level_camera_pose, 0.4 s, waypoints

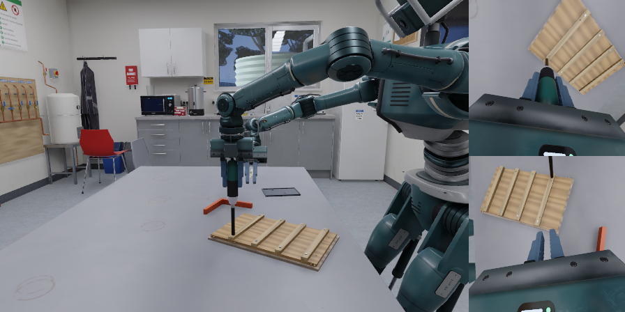R 54 279 1006, -5 80 -60, -100 0 8, 13. L -7 227 795, 0 100 1, 100 0 -8, 30. Base. Camera 404, 0 19 98, 100 1 0
R513570502495580440400500508013 L498557449500600501600500492030 B500500500

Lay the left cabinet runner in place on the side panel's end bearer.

L498556445501600509600500492000
